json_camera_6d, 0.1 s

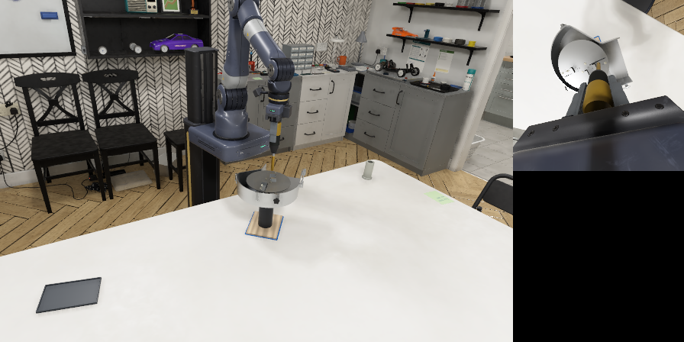R 63 -118 1174, -6 88 46, 34 -42 84, 36. Base. Camera 776, 5 -88 -46
{"arm": {"position": [0.063, -0.118, 1.174], "rotation": [-0.938, -0.207, 0.280, 0.343, -0.418, 0.841], "gripper": 0.036}, "base": [0.000, 0.000, 0.000]}

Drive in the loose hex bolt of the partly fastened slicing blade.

{"arm": {"position": [0.060, -0.115, 1.179], "rotation": [-0.938, -0.207, 0.278, 0.342, -0.418, 0.842], "gripper": 0.000}, "base": [0.000, 0.000, 0.000]}
